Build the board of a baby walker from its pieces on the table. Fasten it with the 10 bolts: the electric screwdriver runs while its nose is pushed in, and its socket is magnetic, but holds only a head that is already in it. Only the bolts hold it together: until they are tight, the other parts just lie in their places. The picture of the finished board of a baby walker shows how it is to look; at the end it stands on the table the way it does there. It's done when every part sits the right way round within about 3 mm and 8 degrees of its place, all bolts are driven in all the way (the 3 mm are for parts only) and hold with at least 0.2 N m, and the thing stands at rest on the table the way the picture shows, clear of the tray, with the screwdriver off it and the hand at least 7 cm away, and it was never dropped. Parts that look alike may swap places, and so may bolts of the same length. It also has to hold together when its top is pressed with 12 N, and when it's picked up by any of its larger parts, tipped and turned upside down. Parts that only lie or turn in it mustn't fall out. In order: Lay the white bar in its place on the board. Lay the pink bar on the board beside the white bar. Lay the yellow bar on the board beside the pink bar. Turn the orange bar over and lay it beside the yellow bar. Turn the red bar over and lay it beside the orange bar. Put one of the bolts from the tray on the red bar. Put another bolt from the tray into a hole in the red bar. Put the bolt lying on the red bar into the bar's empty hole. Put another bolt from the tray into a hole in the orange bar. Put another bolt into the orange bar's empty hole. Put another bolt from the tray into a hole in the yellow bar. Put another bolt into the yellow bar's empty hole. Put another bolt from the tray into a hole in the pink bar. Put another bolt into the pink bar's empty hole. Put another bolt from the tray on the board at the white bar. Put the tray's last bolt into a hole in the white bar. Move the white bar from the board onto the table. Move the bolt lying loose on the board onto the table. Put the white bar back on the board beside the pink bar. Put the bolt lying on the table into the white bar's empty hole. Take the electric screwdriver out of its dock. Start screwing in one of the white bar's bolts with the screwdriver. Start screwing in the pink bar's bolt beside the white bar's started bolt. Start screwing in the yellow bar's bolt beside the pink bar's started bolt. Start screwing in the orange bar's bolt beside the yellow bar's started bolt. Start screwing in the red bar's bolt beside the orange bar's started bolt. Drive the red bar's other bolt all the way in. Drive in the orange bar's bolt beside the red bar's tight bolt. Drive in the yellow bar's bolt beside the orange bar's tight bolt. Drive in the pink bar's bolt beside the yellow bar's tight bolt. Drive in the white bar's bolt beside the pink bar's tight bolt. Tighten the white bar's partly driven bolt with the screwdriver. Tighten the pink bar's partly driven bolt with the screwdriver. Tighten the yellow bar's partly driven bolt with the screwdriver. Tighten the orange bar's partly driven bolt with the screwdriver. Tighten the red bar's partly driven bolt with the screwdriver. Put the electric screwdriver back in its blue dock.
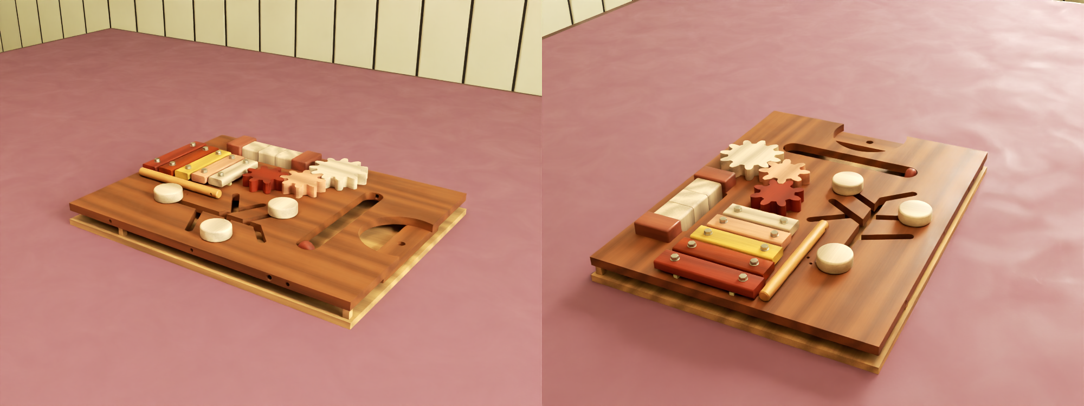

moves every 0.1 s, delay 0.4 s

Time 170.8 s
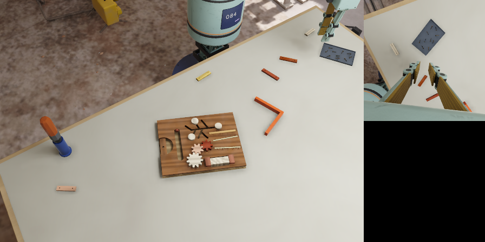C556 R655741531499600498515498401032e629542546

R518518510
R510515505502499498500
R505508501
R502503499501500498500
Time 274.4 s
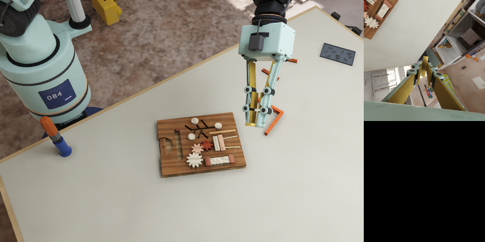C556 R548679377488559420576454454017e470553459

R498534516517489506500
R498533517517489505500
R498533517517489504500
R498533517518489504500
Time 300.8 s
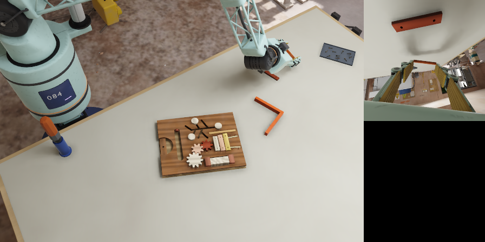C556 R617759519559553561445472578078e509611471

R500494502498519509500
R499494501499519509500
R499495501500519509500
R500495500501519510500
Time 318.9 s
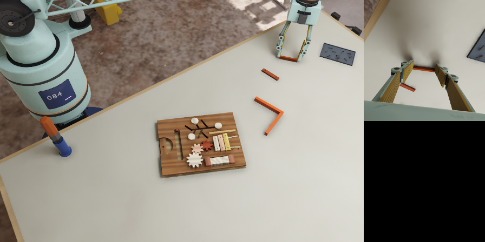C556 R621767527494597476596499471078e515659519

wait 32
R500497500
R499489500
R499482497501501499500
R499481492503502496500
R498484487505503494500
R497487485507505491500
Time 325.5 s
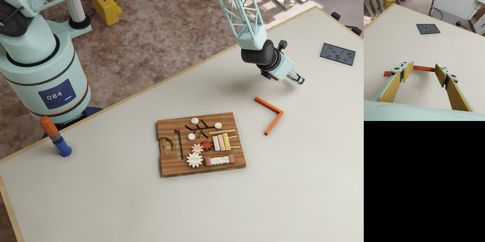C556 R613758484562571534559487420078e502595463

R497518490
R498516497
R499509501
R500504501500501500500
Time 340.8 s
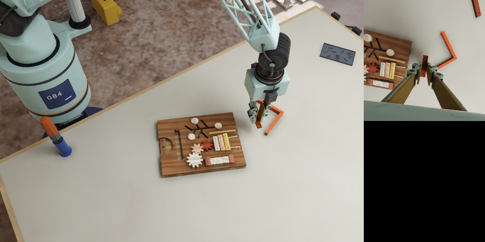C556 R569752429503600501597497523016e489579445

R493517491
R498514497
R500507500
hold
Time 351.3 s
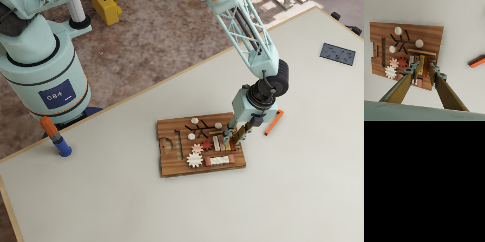C556 R545761410476597497596525513032e492589435

R516477516503515496540
R515484517504518497540
R513491515505519498532
R510494514506520498500
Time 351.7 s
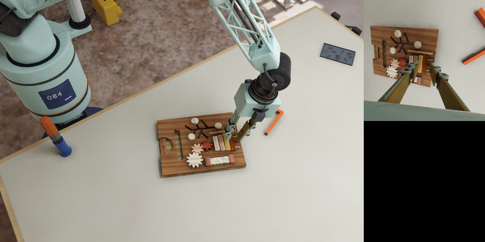C556 R548754411479598497597521508047e490585437

R508496512506520498500
R507497512506519499500
R507497513507519499500
R507498513507519500500
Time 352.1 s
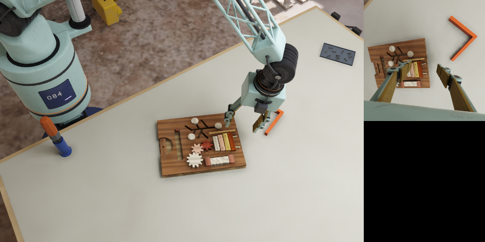C556 R553747418483598505598517488092e488581438

R507497512507519500500
R508498513507519501500
R508499513508519501500
R507500513508519501500
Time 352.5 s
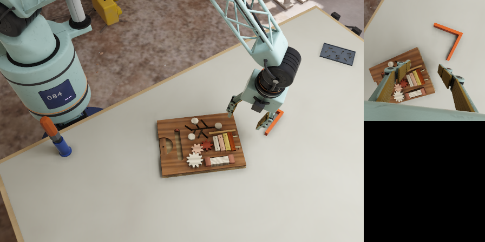C556 R557746423488598518590518459100e487581435

R507499513508519502500
R507498513508518502500
R508499513508518502500
R507499513508518503500
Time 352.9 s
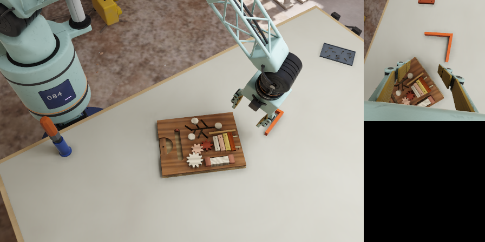C556 R560745428492596527577523441100e487582433

R507500514509518503500
R507500514509518504500
R507500513509518504500
R507500513509518504500
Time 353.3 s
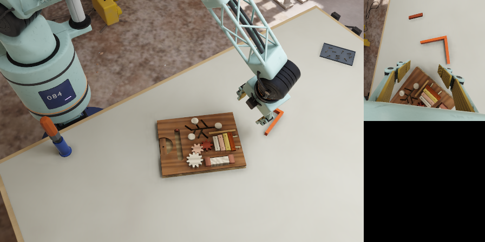C556 R563744433498593538559532426100e487583430

R506501513510517505500
R506500514510517505500
R507501514510517505500
R507501514509517506500
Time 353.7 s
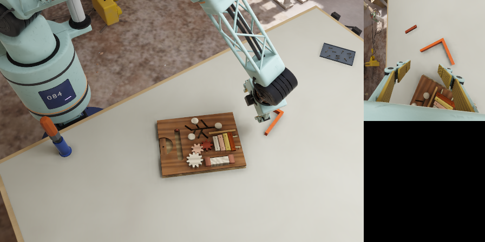C556 R567744439504587548533545417100e487585428

R507501513509516506500
R507501514510516506500
R506501514510516506500
R506502513510516507500
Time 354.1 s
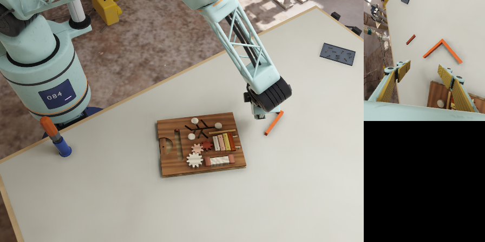C556 R569744444510582556511555418100e488587425

R506501514511516507500
R507501514511516507500
R507501514510515507500
R507501515510515508500
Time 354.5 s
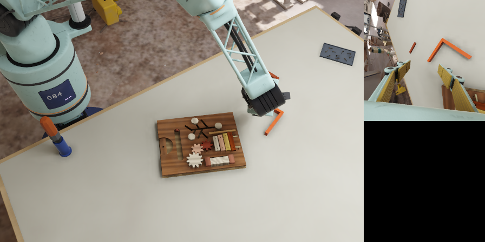C556 R572745450517575564484566427100e489590424

R506501515511515508500
R506501515511515508500
R506502514511514508500
R507502514511514509500
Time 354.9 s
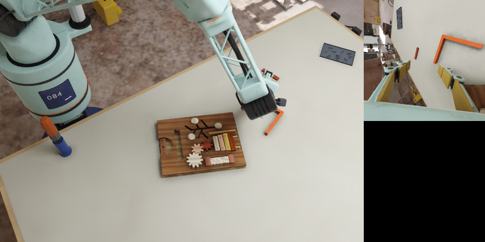C556 R575745456524568569461572443100e490593423

R507503514511514509500
R507501515510514509500
R507501516510514509500
R508501516511514509500
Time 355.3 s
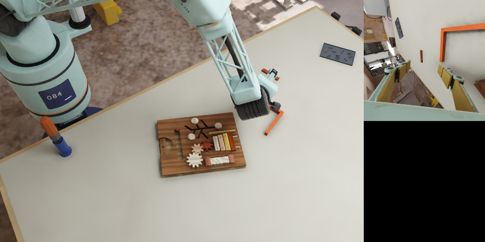C556 R578746462531561573442573464100e491595424

R507502515511513509500
R506502514511513509500
R506502515511513509500
R507502516511513509500
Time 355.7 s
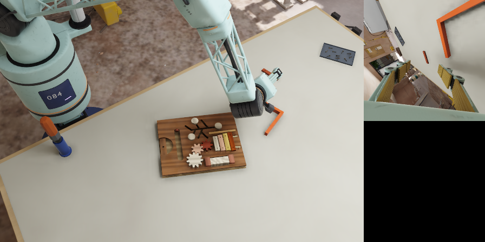C556 R580747467537555575429568485100e494598425

R507502517511513510500
R506503516511513510500
R506504515511513510500
R507505515512513509500
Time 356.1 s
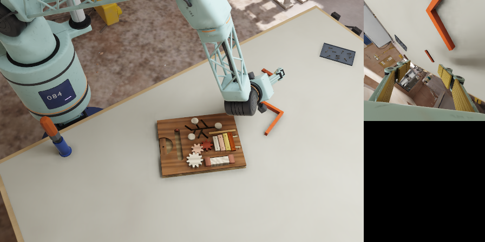C556 R583748474545548575418557512100e496600428

R508505516512513509500
R507506516511513510500
R507506517511512510500
R508508518511512510500
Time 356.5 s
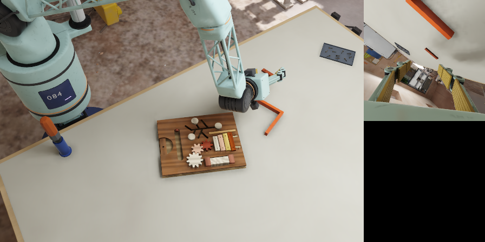C556 R586749480552544573416540536100e498602432

R509513519511512509500
R509516521511511509500
R508522519508508507500
R507525514505505505500
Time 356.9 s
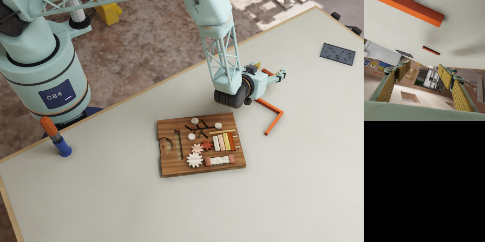C556 R589752487559540571419520555100e501606437

R504523507503503503500
R502518502
R500509500
hold
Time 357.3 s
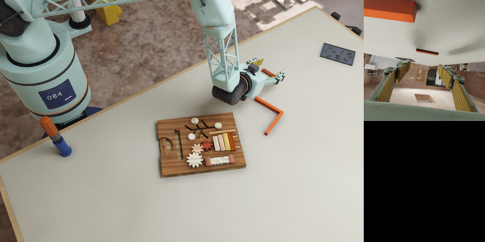C556 R592759495563538568426503567100e506612444

hold
hold
hold
hold
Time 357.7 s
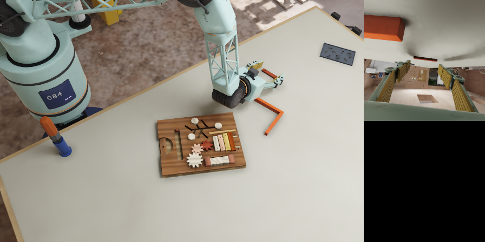C556 R593766496563538568427500569100e509619446

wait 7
R500501500
R500503500
R500505500
R500506500
R500505500
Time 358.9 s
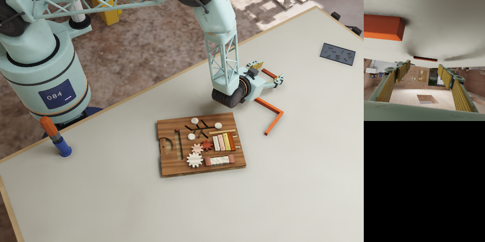C556 R593766496564538567427500569100e509619446

R500504500
R500503500
hold
R499501500
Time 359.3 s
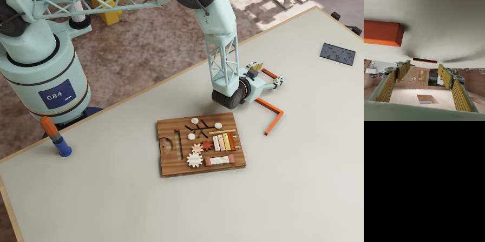C556 R593768497564538567427500569100e509621446

R499501500500500500460
R500501500500500500460
R500500500500500500460
R500500500500500500490
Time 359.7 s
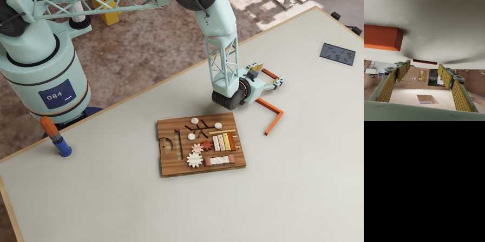C556 R593768496564538567427500569100e510622446

R500500500500500500490
R500500500500500500490
R500500500
hold
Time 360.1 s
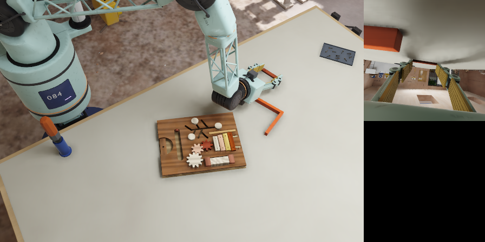C556 R593769497564538567427500569084e510622446

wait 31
R500497500
R500491500500499500500
R501488499500496501500
R502490499499490503500
R503495499497484505500
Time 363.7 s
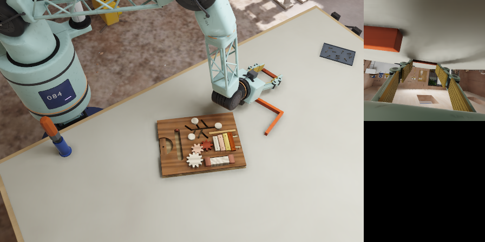C556 R593769497564538567427500569084e510622446

R502497499495481506500
R502498499493482506500
R502499500491484506500
R502499501488485505500
